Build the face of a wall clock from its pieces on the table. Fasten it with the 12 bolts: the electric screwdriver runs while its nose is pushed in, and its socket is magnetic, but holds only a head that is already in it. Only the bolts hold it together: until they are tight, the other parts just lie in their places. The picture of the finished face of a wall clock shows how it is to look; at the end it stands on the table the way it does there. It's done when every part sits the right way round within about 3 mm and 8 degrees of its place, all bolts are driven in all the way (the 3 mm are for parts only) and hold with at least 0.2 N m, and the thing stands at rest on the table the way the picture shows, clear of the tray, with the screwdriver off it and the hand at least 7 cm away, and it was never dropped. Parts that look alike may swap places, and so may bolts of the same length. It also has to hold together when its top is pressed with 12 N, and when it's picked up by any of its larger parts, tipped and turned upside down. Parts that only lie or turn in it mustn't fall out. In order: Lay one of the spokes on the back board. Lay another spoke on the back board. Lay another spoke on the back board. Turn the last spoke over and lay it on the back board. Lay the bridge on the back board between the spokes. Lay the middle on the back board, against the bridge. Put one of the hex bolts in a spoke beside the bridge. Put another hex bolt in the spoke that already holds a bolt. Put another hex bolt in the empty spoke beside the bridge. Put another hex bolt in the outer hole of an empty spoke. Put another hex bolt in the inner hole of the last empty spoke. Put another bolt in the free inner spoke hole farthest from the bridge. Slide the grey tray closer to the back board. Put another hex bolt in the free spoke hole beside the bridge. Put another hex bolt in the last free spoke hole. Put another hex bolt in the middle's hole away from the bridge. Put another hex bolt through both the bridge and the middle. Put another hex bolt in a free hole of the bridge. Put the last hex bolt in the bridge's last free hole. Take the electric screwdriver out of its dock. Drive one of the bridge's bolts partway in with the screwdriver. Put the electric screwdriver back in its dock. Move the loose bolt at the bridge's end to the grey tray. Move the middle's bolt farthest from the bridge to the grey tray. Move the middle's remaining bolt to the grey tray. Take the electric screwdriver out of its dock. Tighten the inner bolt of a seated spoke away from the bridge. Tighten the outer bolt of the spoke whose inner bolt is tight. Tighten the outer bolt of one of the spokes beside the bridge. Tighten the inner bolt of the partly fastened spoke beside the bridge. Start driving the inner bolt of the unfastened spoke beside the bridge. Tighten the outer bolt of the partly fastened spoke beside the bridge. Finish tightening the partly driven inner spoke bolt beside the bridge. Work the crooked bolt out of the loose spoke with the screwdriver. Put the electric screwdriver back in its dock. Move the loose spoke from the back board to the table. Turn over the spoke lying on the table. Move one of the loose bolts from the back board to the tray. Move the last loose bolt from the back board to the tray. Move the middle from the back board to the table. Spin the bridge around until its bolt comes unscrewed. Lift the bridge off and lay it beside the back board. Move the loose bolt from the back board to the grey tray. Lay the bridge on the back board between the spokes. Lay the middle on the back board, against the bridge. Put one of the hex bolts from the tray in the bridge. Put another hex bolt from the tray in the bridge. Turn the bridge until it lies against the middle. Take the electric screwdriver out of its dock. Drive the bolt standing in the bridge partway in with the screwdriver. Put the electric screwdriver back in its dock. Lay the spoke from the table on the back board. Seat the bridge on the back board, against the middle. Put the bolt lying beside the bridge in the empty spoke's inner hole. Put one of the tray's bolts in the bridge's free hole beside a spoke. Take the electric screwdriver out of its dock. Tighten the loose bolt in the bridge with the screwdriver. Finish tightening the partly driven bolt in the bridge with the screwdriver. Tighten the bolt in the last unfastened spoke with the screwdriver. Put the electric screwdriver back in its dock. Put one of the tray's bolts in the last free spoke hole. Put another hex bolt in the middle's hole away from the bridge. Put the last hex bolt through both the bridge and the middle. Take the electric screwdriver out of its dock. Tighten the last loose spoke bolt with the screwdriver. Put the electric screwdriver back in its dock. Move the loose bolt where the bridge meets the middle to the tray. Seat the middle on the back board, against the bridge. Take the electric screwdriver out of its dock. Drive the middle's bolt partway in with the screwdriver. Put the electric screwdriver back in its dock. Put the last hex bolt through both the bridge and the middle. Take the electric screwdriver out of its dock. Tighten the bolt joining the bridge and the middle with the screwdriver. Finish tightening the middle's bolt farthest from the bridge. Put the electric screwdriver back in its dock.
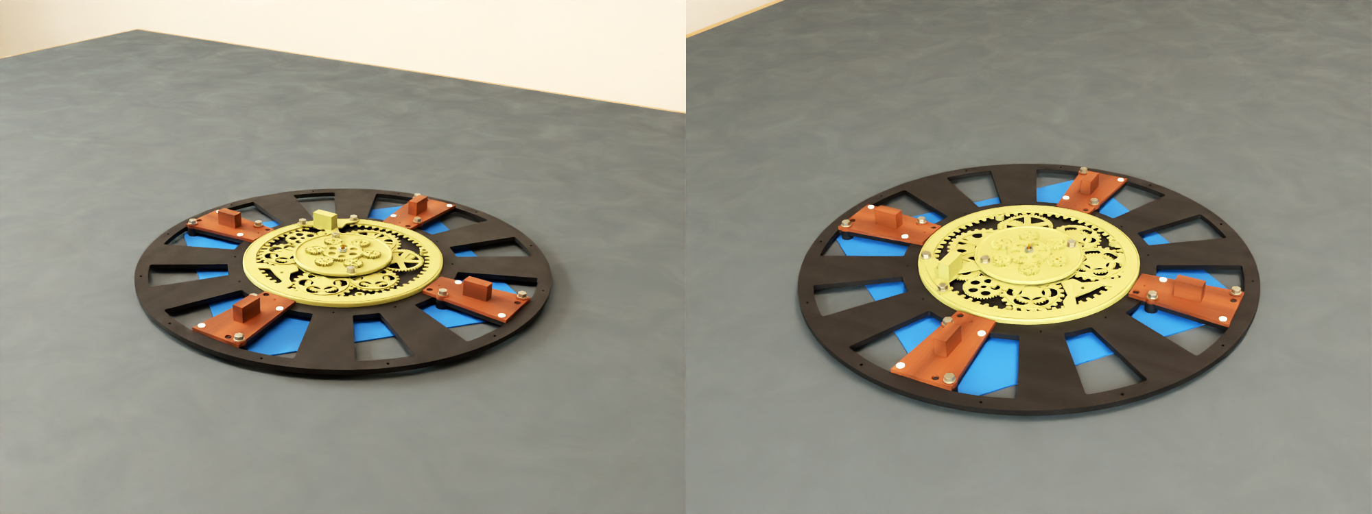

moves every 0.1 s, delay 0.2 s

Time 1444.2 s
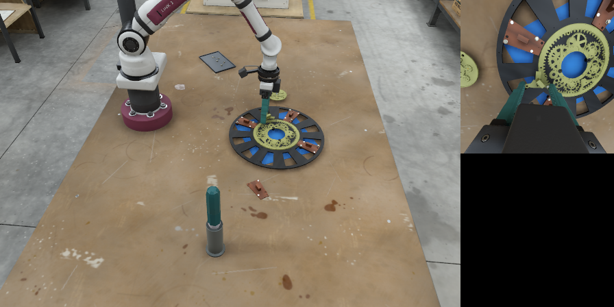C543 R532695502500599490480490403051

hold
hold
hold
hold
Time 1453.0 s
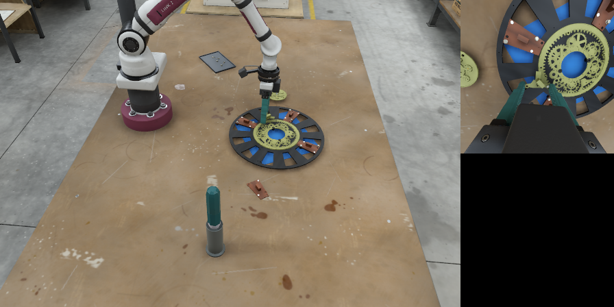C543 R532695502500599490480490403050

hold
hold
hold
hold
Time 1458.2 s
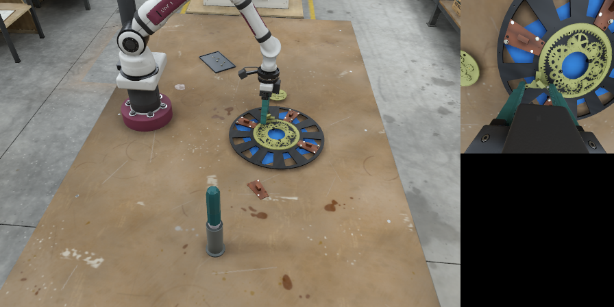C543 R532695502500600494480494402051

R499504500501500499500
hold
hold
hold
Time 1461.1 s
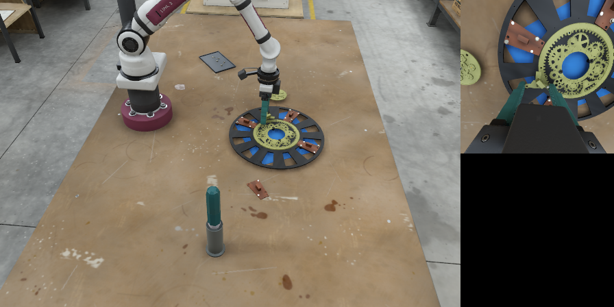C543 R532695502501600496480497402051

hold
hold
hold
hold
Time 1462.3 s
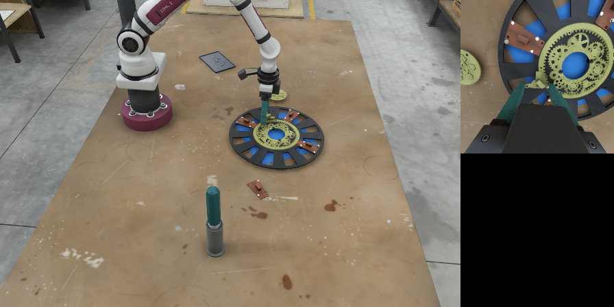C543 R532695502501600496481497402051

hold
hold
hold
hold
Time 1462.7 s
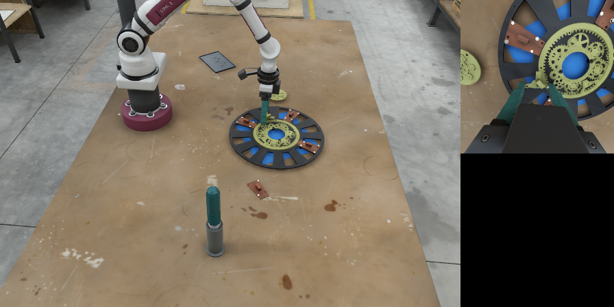C543 R532695502501600496481497402051

hold
hold
R499504500502500499500
R499503500504500499500
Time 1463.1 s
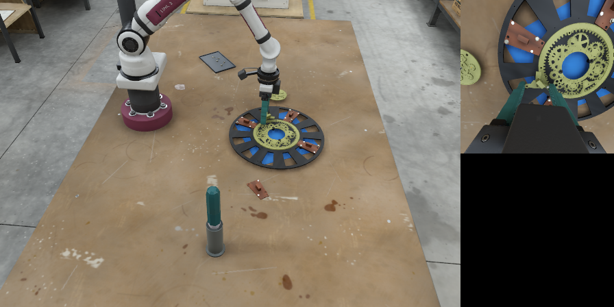C543 R532695502501600496481497402051

hold
hold
hold
hold
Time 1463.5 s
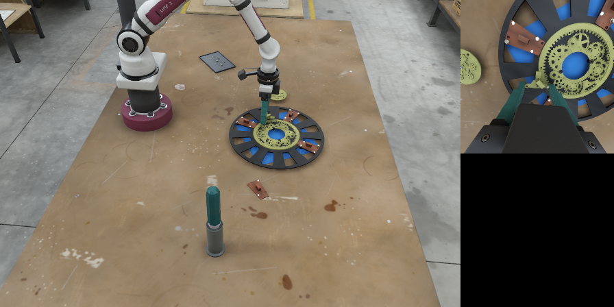C543 R532695502501600497481498402051

hold
hold
hold
hold
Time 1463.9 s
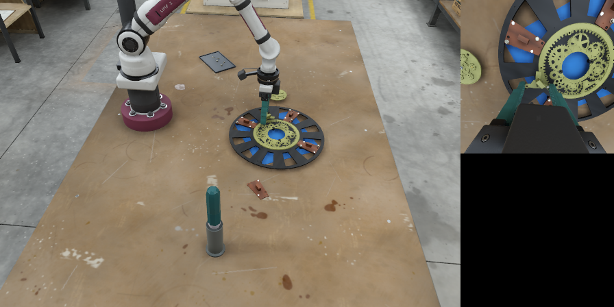C543 R532695502502600497481498402051

hold
hold
hold
hold
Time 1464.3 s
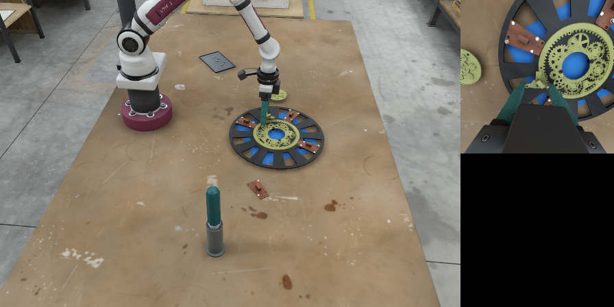C543 R532695502502600497481498402051

hold
hold
hold
hold
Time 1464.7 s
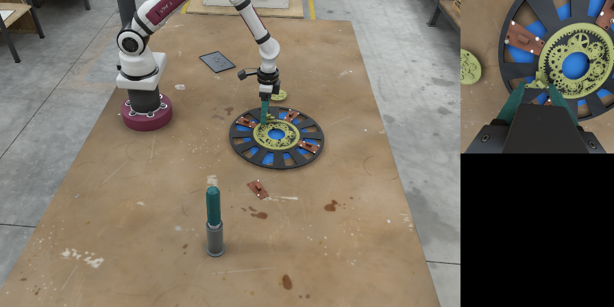C543 R532695502502600497481498402051

hold
hold
hold
hold
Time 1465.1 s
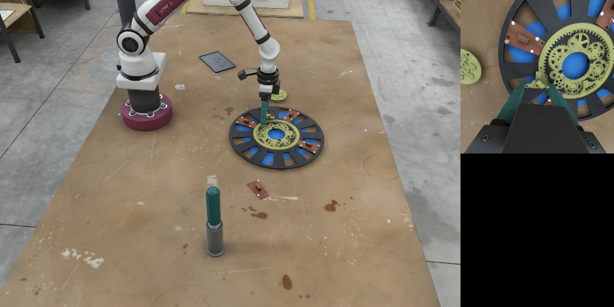C543 R532695502502600498481498402051

hold
hold
hold
hold
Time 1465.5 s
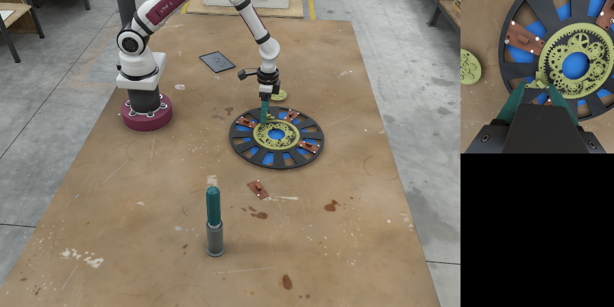C543 R532695502502600498481498402051

hold
hold
hold
hold
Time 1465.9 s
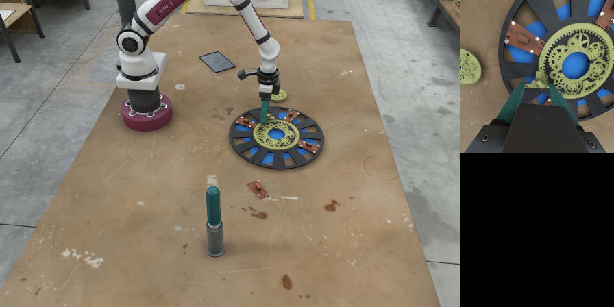C543 R532695502502600498481498402051

hold
hold
hold
hold
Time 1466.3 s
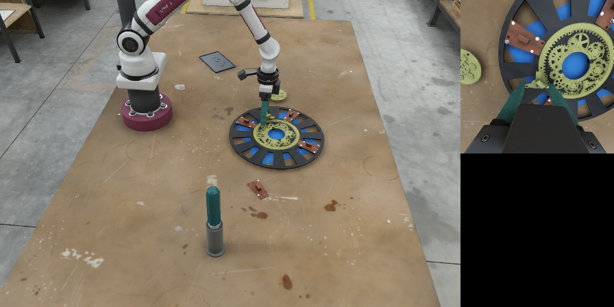C543 R532695502502600498481498402051

hold
hold
hold
hold
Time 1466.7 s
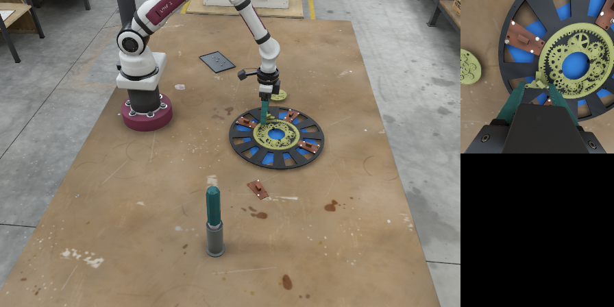C543 R532695502502600498481498402051

hold
hold
hold
hold
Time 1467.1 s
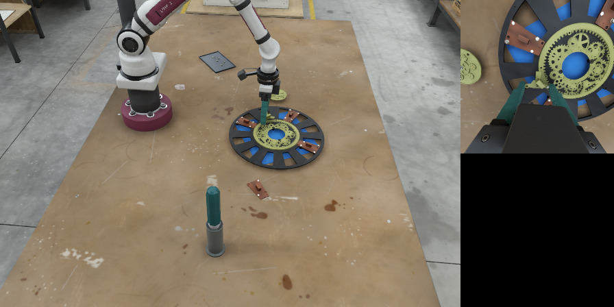C543 R532695502502600498481498402051

hold
hold
hold
hold
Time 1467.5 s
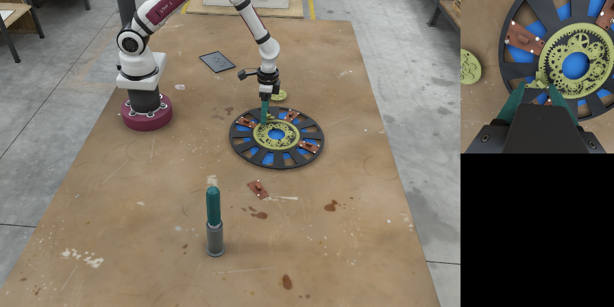C543 R532695502502600498481498402051

hold
hold
hold
hold
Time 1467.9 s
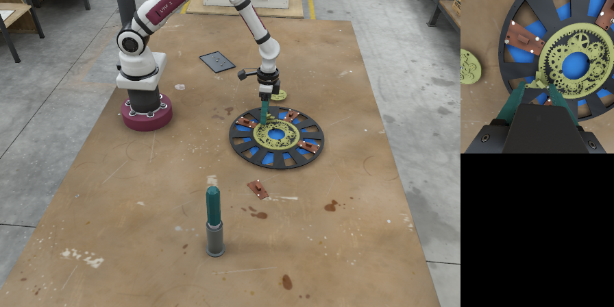C543 R532695502502600498481498402051

hold
hold
R500503500504501499500
R500503500505501499500
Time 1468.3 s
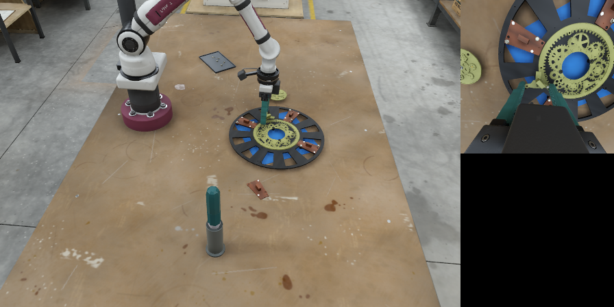C543 R532695502502600498481498402051

R500504501505500499500
hold
hold
hold
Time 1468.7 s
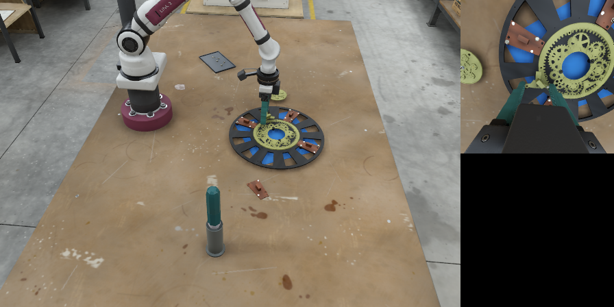C543 R532695502502600499481500402051

hold
hold
hold
hold
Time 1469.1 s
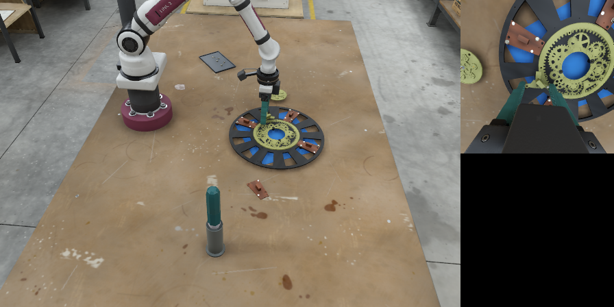C543 R532695502502600499481500402051

hold
hold
hold
hold
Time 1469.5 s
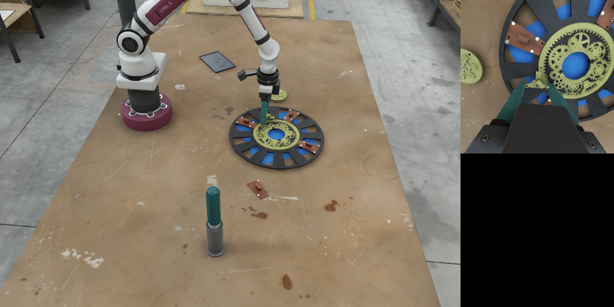C543 R532695502502600500481500402051

hold
hold
hold
hold
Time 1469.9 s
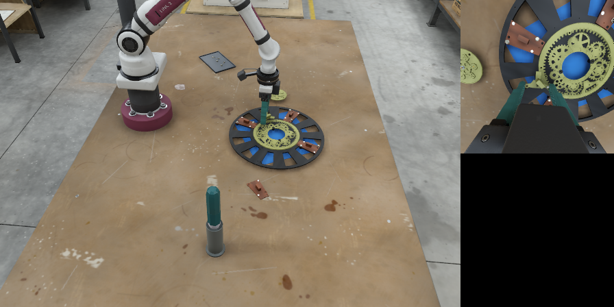C543 R532695502502600500481500402051

hold
hold
hold
hold
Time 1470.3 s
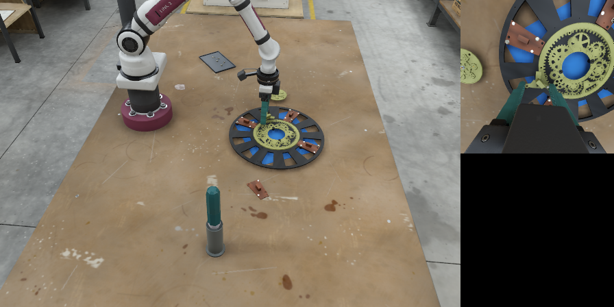C543 R532695502502600500481500402051

hold
hold
hold
hold
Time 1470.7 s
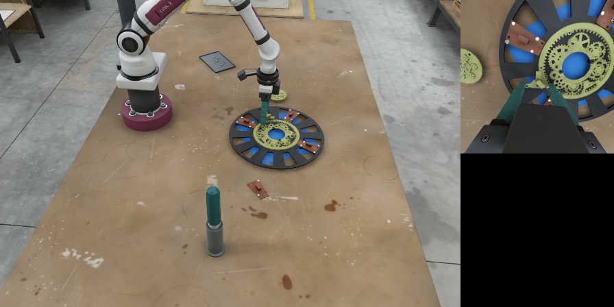C543 R532695502502600500481500402051

hold
hold
R500504501505500499500
R500503501506500499500
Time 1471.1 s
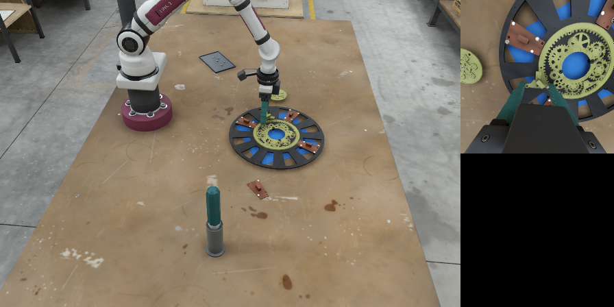C543 R532695502502600500481500402051

R500503502506500499500
hold
hold
hold
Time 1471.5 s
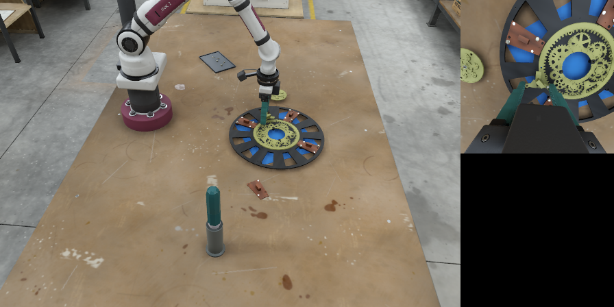C543 R532694502502600502481503402051

hold
hold
hold
hold
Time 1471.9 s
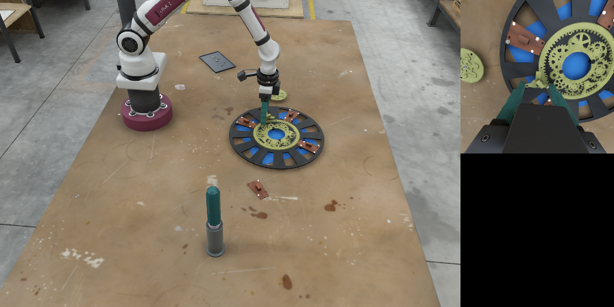C543 R532694502502600502481503402051

hold
hold
hold
hold
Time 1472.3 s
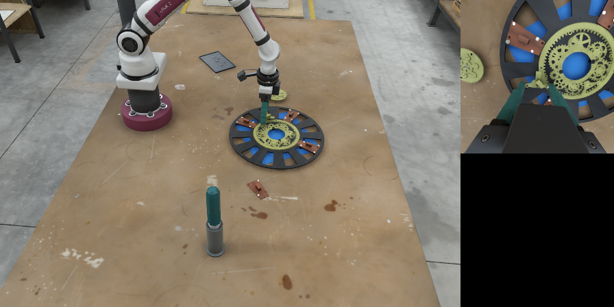C543 R532694502502600502481503402051

hold
hold
hold
hold
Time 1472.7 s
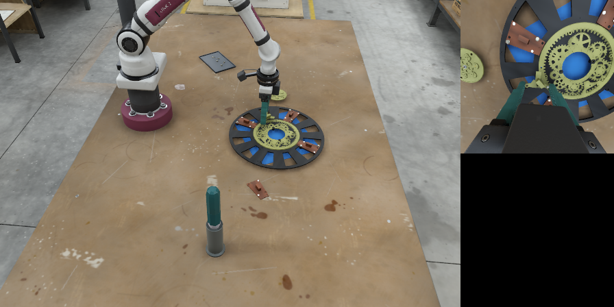C543 R532694502502600502481503402051

hold
hold
hold
hold
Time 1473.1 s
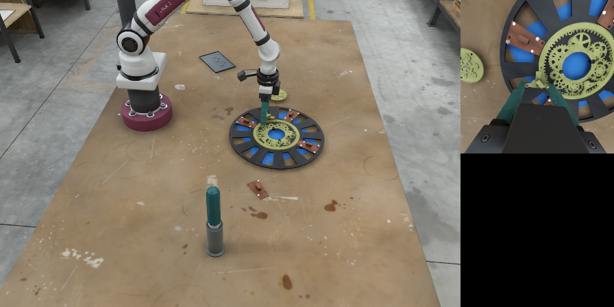C543 R532694502502600502481503402051

hold
hold
hold
hold
